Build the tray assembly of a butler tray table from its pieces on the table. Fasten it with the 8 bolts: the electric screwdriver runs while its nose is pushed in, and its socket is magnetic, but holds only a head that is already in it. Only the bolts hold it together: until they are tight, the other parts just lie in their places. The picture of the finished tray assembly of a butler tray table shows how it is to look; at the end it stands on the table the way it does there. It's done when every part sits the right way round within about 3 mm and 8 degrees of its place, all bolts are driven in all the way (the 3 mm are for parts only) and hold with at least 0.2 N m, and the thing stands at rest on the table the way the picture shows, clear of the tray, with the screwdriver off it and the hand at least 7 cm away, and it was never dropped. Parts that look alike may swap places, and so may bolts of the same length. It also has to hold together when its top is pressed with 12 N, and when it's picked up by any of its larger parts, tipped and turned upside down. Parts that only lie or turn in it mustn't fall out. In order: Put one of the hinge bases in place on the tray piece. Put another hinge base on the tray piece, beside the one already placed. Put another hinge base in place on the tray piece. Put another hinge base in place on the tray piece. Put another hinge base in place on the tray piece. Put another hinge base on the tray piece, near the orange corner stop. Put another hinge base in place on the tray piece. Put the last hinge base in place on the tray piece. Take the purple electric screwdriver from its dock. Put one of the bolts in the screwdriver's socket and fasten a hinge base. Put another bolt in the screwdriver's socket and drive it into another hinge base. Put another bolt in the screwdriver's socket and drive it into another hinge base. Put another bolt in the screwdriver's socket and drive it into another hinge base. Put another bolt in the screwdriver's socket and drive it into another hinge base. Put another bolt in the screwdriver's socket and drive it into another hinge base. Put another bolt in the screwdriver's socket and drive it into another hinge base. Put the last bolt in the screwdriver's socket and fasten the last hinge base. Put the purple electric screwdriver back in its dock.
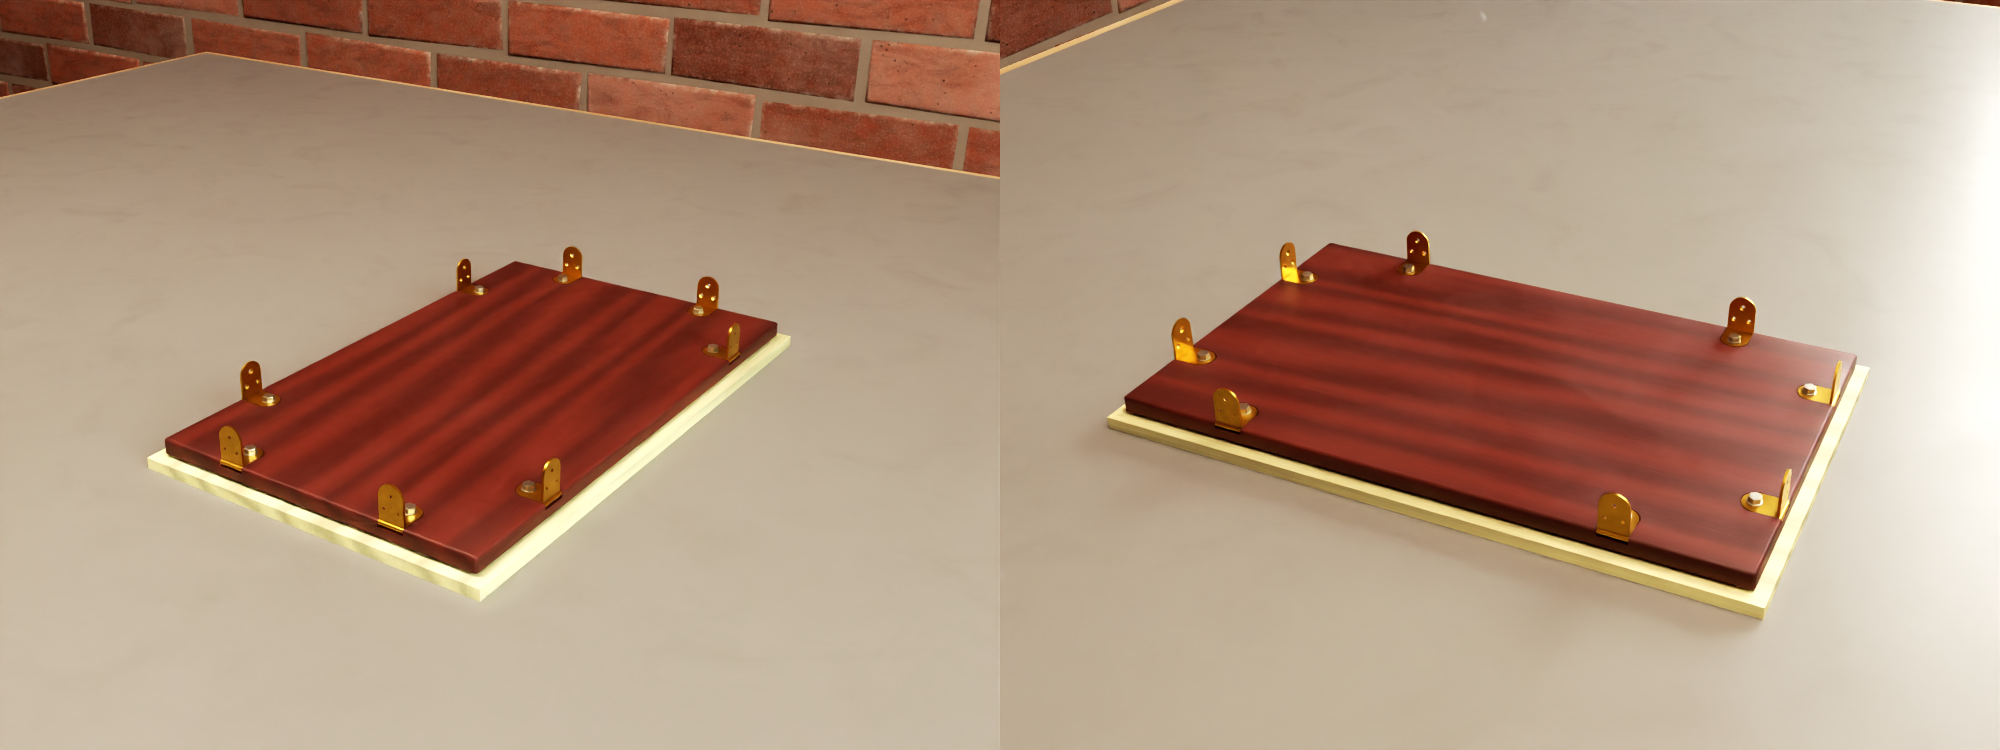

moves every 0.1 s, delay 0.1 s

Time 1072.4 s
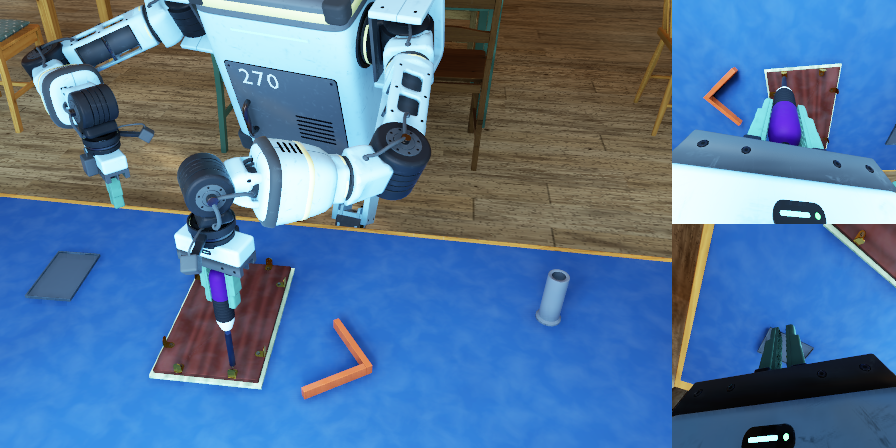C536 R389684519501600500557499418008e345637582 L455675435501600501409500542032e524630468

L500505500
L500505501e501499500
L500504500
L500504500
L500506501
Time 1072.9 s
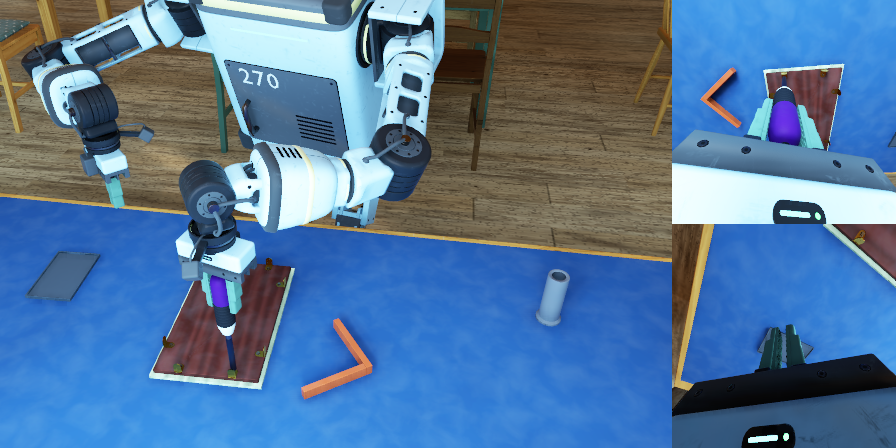C536 R389684519501600500557499418008e345637582 L455677435501600501409500542032e524630469

L500499500
L500497500
hold
R500499500
hold
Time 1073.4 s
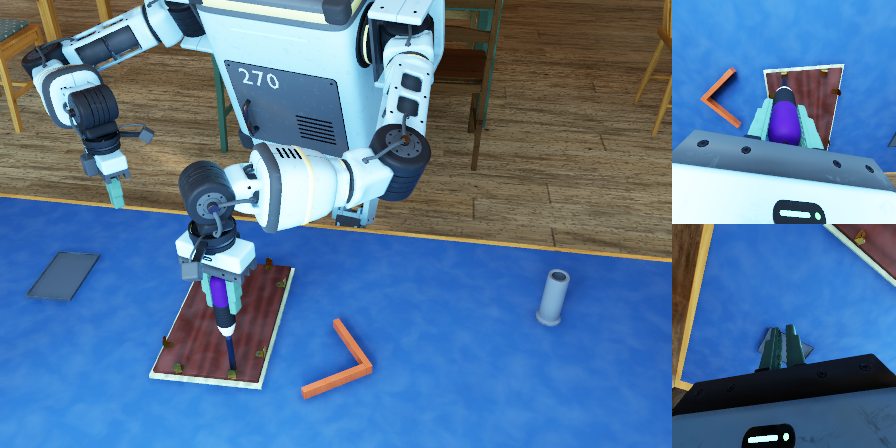C536 R389684519501600500557500418008e345637582 L455678436501600501409500542032e524631469

hold
hold
L500500501
L500501501
L500502501
L499501501
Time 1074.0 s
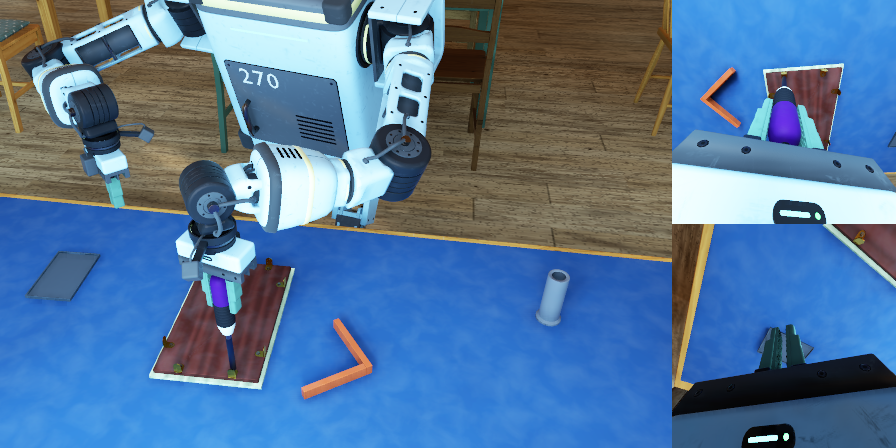C536 R389684519501600500557499418008e345637582 L455678436501600501409500542032e524631469

L499501502
L501500501
L503501501
L504501500
L502501501
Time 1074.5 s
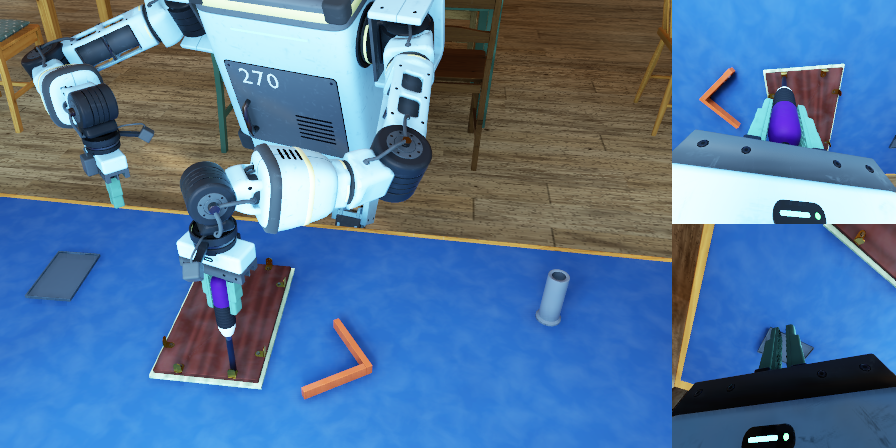C536 R389684519501600500557499418008e345637582 L455679436500600500409500542032e525631469

L499501501
L498502502
L500502502
L501501501
L501501500
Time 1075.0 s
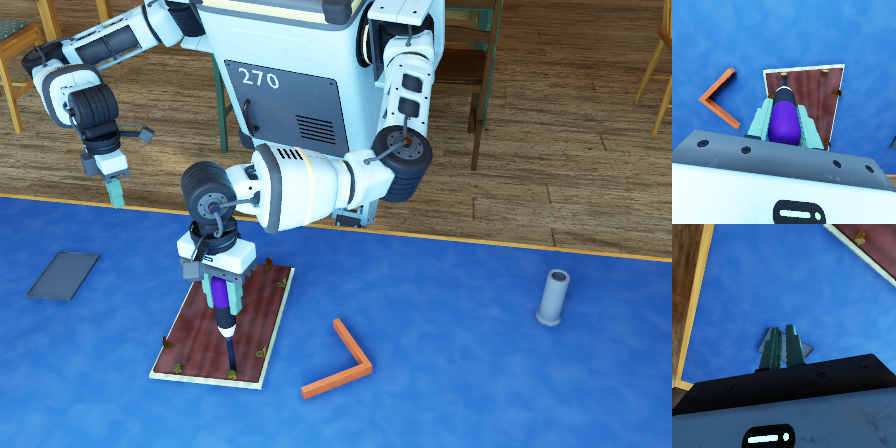C536 R389684519501600500557499418008e345637582 L455679436501600500409501542032e525632469

hold
hold
hold
hold
Le490523509
hold
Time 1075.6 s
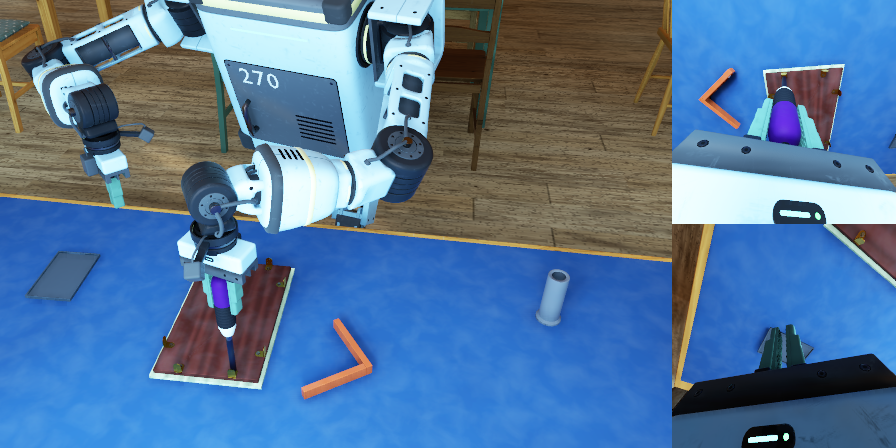C536 R389684519501600500557499418008e345637582 L455679436500600500409500542032e525632469

hold
hold
hold
L500503501
L500505501
L500505501
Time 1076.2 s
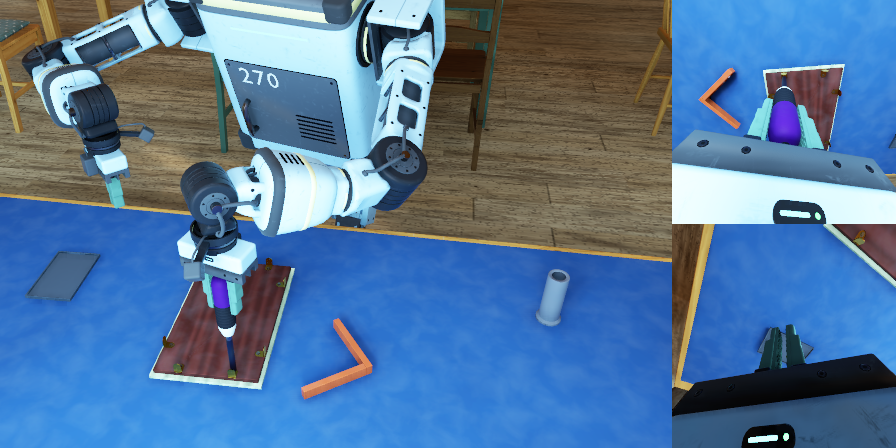C536 R389684519501600500557499418008e345637582 L455679436500600500409500542032e523637471

L500505500
L501506500
hold
hold
hold
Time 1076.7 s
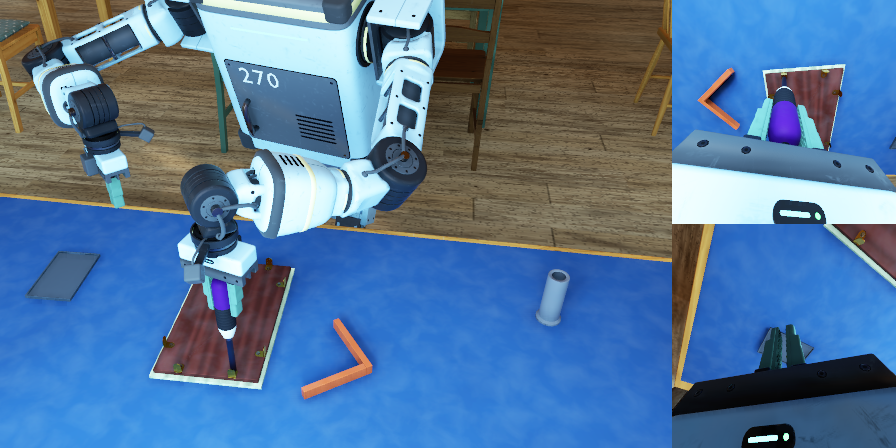C536 R389684519501600500557499418008e345637582 L455680436500600500409500542032e522638471

hold
L500504501
Le495510504
hold
hold
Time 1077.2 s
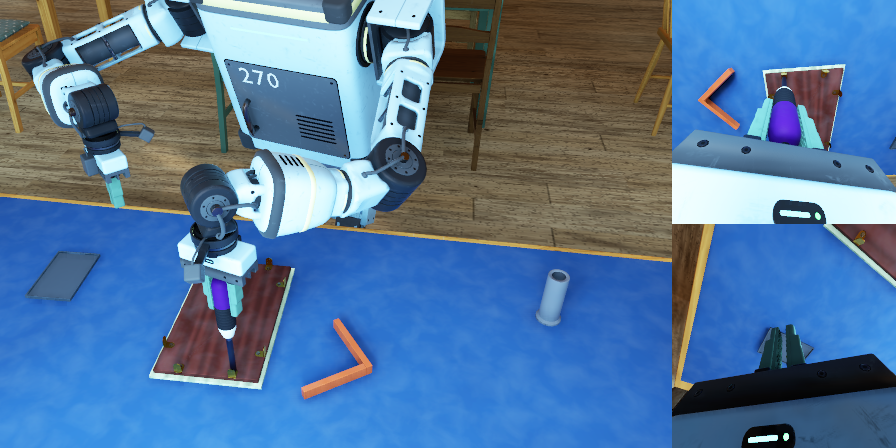C536 R389684519501600500557499418008e345637582 L455680436500600500409500542032e522639472

L501504500
hold
hold
hold
hold
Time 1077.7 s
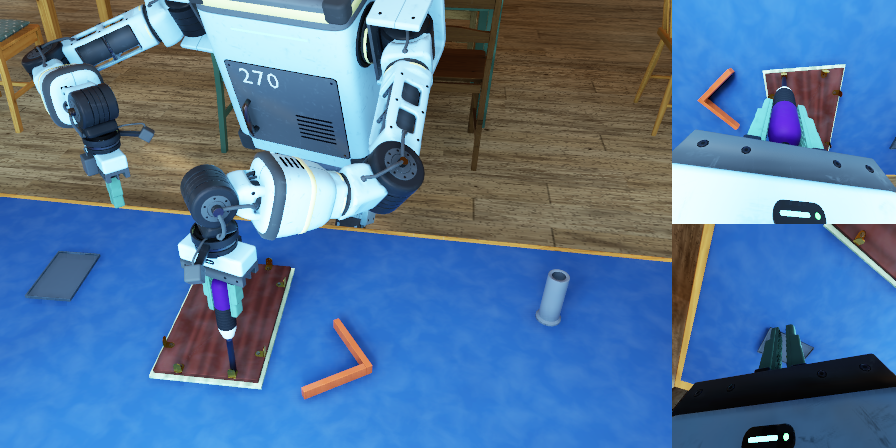C536 R389684519501600500557499418008e345637582 L455680436500600500409500542032e522640472

L500505501
hold
hold
hold
hold
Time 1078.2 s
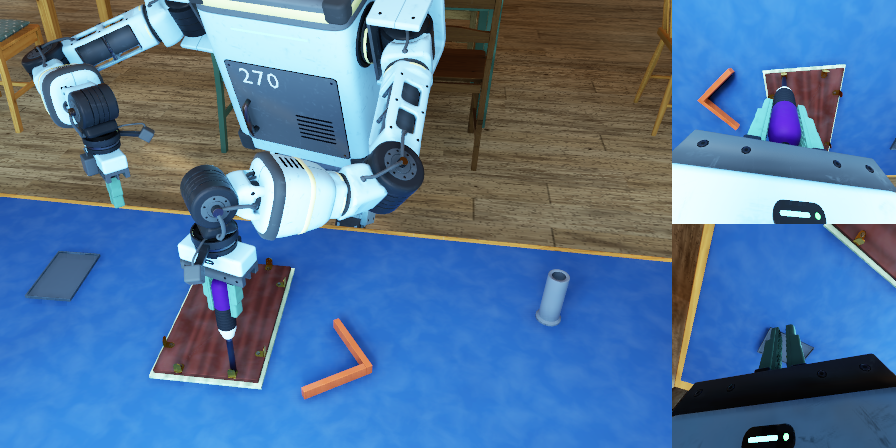C536 R389684519501600500557499418008e345637582 L455680436500600500409500542032e521640472

hold
hold
hold
hold
L500505500
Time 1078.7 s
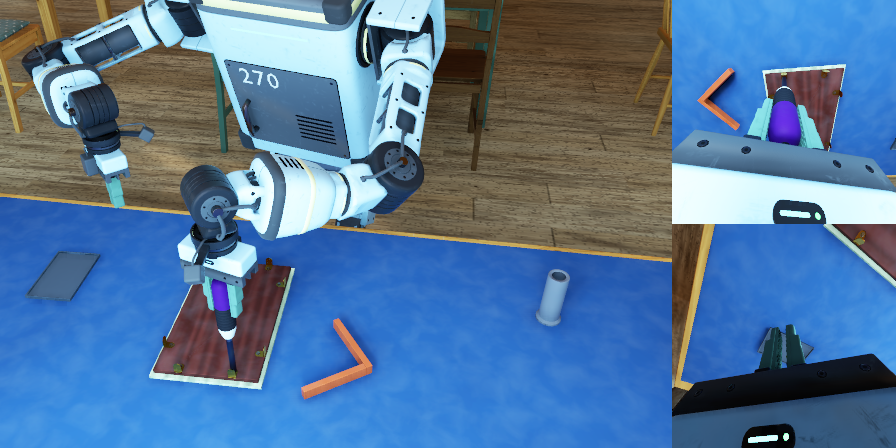C536 R389684519501600500557499418008e345637582 L455680436500600500409500542032e521640472

hold
hold
L501504501
hold
hold
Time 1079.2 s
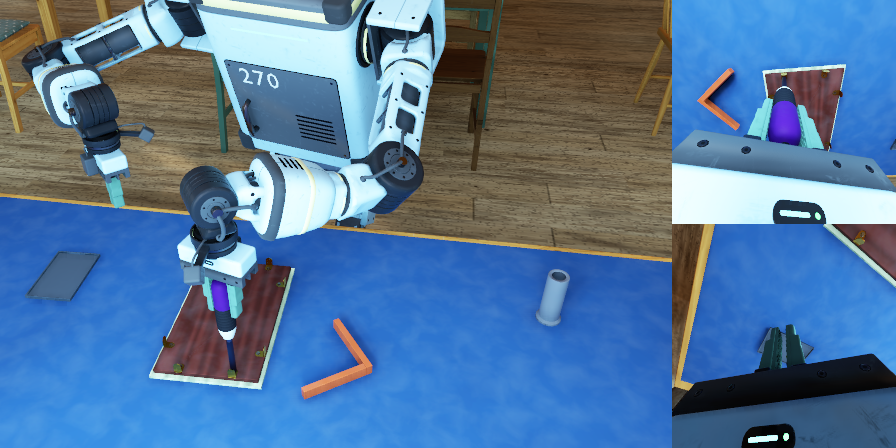C536 R389684519501600500557499418008e345637582 L455680436501600500409500542032e521640472

hold
Le487520512
hold
L502505502500499501500
L508503506496500506500e526509499
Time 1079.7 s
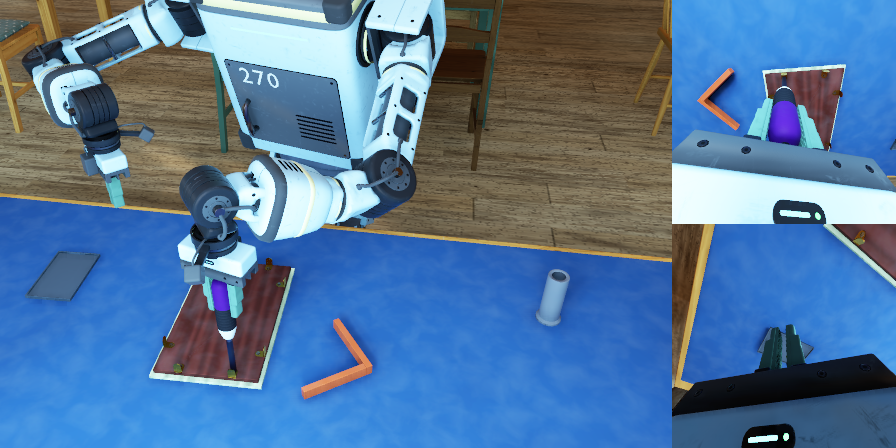C536 R389684519501600500557499418008e345637582 L455680436501600500409501542032e519645475

L514503511492500511500
L518502514490500514500e552520506
L518503515490500514500
L517506514490500513500
L514505511492500511500
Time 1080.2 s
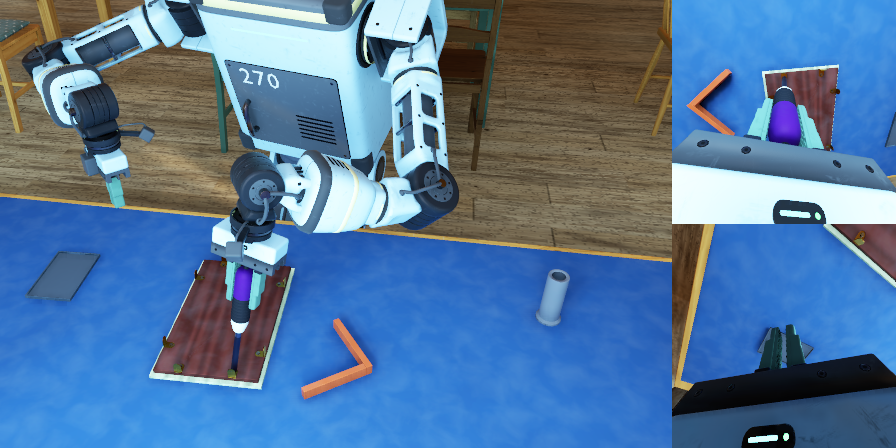C536 R389684519501600500557499418008e345637582 L463681442481597485410489543032e540654478

L509501507496501506500
L504496503499501502500
L500490501
L499487500
L499487500
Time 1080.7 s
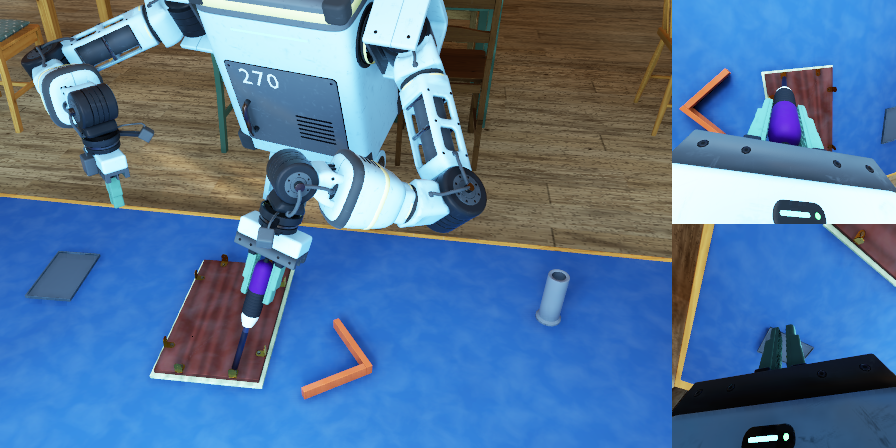C536 R389684519501600500557499418008e345637582 L467680445470593478412483545032e551657481

L500489500
hold
hold
hold
R500500500
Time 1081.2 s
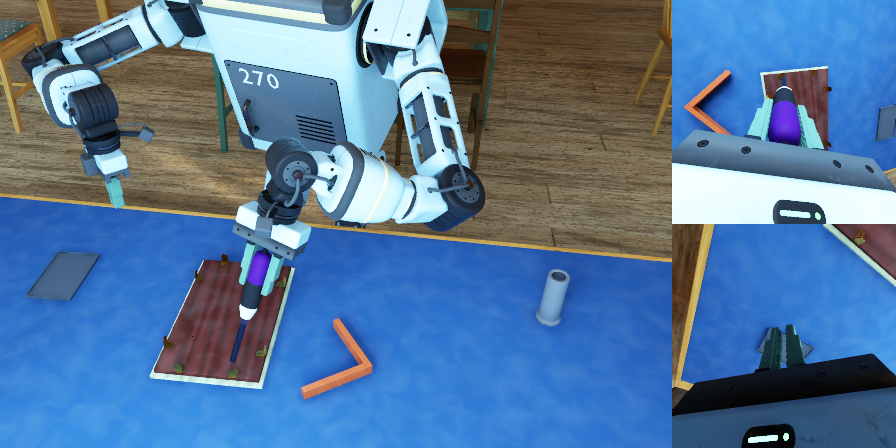C536 R389684519501600500557499418008e345637582 L467676445470593478412482545032e550656480

hold
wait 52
L502497501
L505494502
L512491503500499499500
L524487504501499498500
